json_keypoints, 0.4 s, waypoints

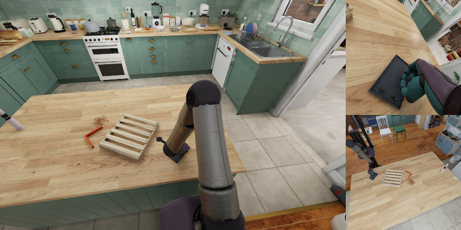R 455 44 21, -1 1 -100, 72 -69 -2, 0, tips 17 39 106, 19 52 108, 7 44 67, -10 41 60, -21 40 54. Base. Camera 22 144 808, 70 -9 -71, -13 -99 0
{"arm": {"points": [456.4, 42.4, 141.3, 448.0, 50.8, 21.5, 462.5, 37.0, 21.2], "thumb": [17.4, 38.9, 106.4], "index": [19.1, 51.9, 107.9], "middle": [6.7, 43.7, 67.3], "ring": [-10.4, 41.4, 59.5], "little": [-21.3, 40.2, 54.0]}, "base": [0.0, 0.0, 0.000]}

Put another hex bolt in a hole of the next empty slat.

{"arm": {"points": [545.4, 20.6, 141.8, 541.6, 28.0, 21.6, 552.3, 10.9, 21.9], "thumb": [17.5, 40.5, 105.3], "index": [19.3, 50.3, 106.6], "middle": [6.6, 43.6, 67.5], "ring": [-10.4, 41.5, 59.9], "little": [-21.1, 40.1, 53.9]}}
